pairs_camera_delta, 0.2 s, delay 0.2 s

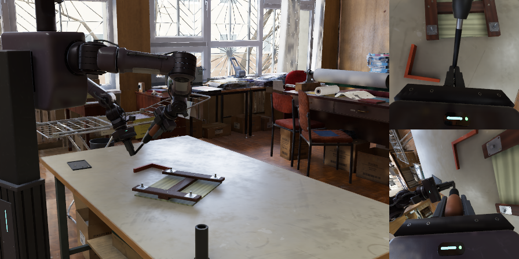R -186 13 1928, -58 61 54, 47 79 -39, 34. L -294 111 2026, 42 90 -11, -57 17 -80, 2. Base. Camera 651, 0 -98 -21

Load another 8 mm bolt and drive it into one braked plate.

R: position x=-1 y=-1 z=+0 rotation rx=+0.3 ry=+0.1 rz=+0.3 grip=-33 | L: position x=+1 y=+0 z=-1 rotation rx=+0.0 ry=+0.0 rz=+0.1 grip=+14 | base forward=+0 left=+0 turn_left=+0.0
